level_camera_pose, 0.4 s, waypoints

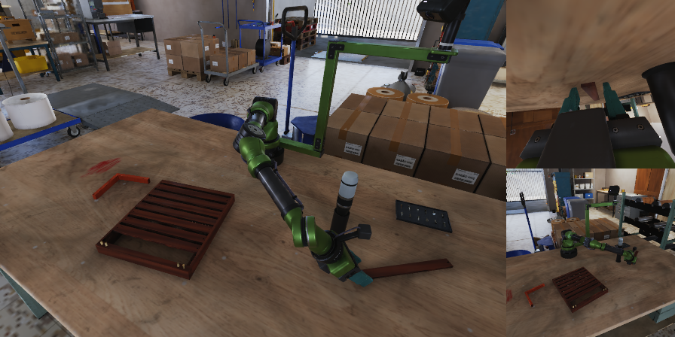R 260 566 419, 70 71 10, -15 0 99, 46. Camera 586, 0 54 84, 100 -1 0
R565641355570571510485500599046

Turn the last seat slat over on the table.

R565642354570571510485500599046
